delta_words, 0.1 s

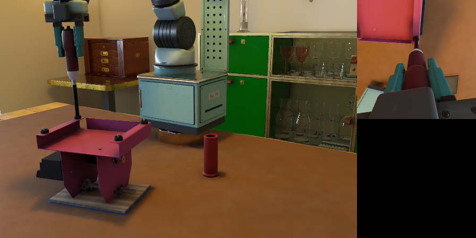R -274 67 927, 1 100 0, -100 1 8, 36. Camera 417, 0 26 97, 100 2 0

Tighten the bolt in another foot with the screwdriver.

R left 2 up 17 near 10 tipaway 0 close 9
